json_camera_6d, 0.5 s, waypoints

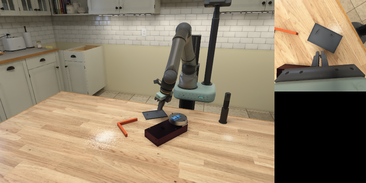R 140 103 1119, -18 82 55, 71 -27 64, 6. Base. Camera 608, -2 -92 -38
{"arm": {"position": [0.140, 0.103, 1.119], "rotation": [-0.676, -0.507, 0.534, 0.714, -0.273, 0.645], "gripper": 0.006}, "base": [0.000, 0.000, 0.000]}

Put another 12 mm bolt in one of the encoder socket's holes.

{"arm": {"position": [0.165, 0.094, 1.082], "rotation": [-0.833, -0.550, 0.057, 0.300, -0.364, 0.882], "gripper": 0.000}, "base": [0.000, 0.000, 0.000]}
